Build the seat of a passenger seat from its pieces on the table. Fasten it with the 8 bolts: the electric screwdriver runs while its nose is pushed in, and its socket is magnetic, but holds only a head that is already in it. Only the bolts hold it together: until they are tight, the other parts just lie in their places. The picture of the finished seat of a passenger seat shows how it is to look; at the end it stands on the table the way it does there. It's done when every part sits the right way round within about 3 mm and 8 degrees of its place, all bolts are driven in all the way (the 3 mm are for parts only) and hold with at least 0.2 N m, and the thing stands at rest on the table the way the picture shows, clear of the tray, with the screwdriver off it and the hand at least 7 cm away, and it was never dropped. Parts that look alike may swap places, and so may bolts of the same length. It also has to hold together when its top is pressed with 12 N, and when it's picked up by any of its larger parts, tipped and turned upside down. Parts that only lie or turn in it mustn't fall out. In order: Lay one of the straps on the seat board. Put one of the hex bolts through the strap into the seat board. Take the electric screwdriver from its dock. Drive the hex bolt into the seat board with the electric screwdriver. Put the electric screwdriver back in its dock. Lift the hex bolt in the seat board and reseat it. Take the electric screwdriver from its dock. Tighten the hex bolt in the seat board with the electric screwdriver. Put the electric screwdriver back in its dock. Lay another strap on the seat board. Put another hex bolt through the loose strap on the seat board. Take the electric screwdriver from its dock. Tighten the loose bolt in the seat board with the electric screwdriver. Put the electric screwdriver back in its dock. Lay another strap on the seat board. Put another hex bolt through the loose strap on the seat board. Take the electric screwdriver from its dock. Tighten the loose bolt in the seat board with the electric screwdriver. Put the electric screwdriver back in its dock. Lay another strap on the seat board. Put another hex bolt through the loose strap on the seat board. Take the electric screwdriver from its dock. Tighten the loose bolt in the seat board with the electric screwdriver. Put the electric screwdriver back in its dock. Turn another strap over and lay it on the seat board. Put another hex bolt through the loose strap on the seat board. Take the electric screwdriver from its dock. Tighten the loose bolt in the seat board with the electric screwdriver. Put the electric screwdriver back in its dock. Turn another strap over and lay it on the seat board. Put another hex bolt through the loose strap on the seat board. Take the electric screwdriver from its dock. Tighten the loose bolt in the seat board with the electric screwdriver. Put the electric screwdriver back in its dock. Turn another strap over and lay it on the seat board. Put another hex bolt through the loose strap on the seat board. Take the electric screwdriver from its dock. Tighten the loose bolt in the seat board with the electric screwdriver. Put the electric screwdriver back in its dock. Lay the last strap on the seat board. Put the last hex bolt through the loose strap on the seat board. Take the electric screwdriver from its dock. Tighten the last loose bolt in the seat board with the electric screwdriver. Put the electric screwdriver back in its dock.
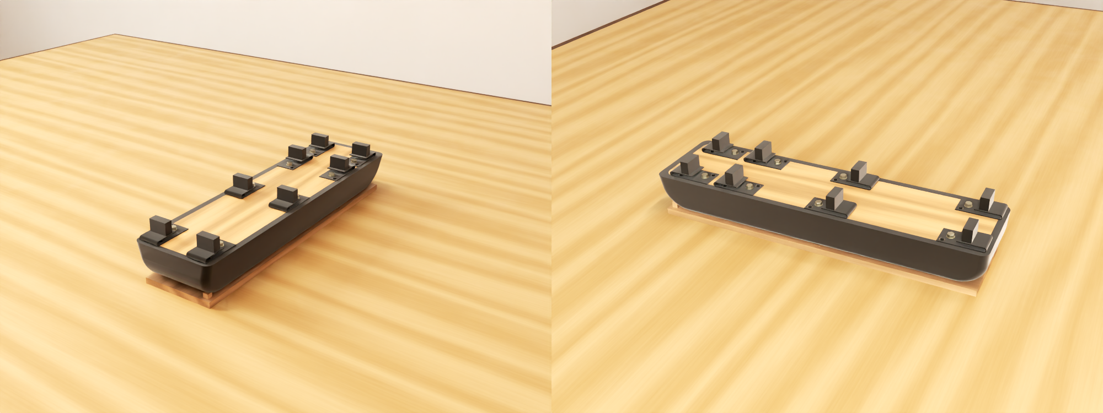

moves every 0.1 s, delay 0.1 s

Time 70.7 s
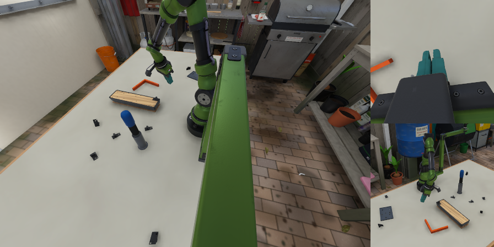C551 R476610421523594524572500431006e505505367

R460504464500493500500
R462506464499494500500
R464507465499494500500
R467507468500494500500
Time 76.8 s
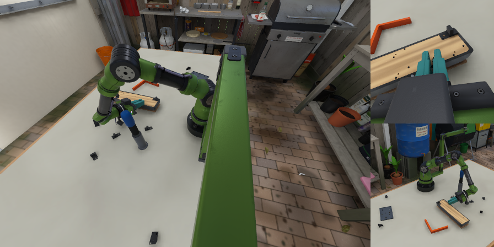C551 R439619387550534579584500446006e460539336

hold
hold
hold
hold
hold
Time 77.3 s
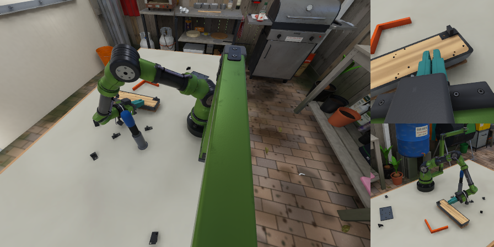C551 R439619387550534579584500446006e460539336

hold
hold
R500500500500500500497
hold
hold
R500500500500500500504
R500500500500500500504
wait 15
R500498500500500500490
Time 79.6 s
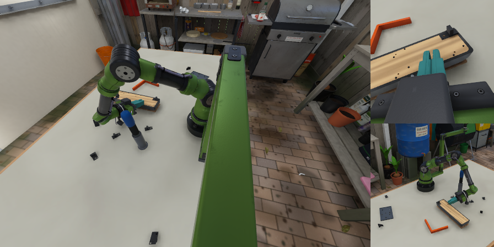C551 R439619387550534579584500446005e460539336

R500495500
R500493501497499499500
R501493501492497497500
R503495501487495494500
